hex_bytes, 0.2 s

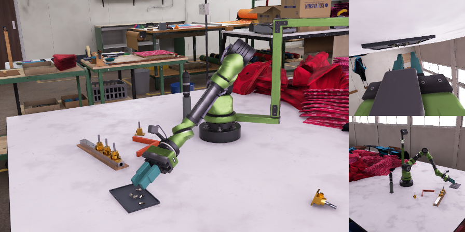R -120 493 1006, -60 43 -68, 75 0 -66, 22. Camera 540, -1 29 96, 100 4 0

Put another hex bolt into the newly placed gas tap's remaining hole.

8718168367F77F37EEC2D
